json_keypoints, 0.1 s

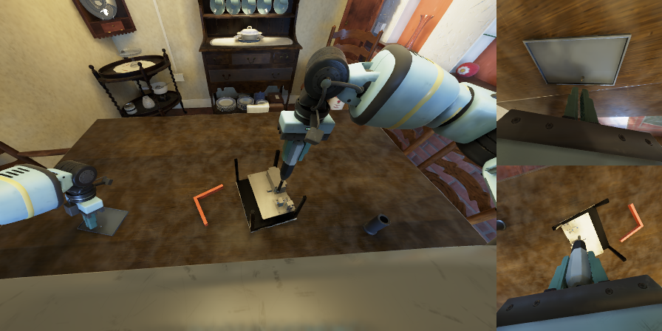R 444 -145 306, -1 8 -100, 0 100 8, 33. L 398 540 46, -38 22 -90, -51 -86 0, 6. Base. Camera 142 -5 633, 64 -4 -77, -6 -100 0
{"right": {"points": [445.3, -154.5, 425.2, 444.3, -171.5, 303.6, 444.2, -119.0, 307.6]}, "left": {"points": [444.0, 514.0, 154.3, 391.7, 529.0, 46.5, 404.9, 551.6, 46.4]}, "base": [0.0, 0.0, 0.000]}

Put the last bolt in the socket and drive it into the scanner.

{"right": {"points": [450.2, -172.1, 425.6, 448.8, -189.3, 304.9, 448.8, -146.8, 306.4]}, "left": {"points": [444.0, 513.9, 154.3, 391.2, 528.0, 46.5, 405.5, 552.3, 46.4]}, "base": [-0.2, -0.2, 0.000]}
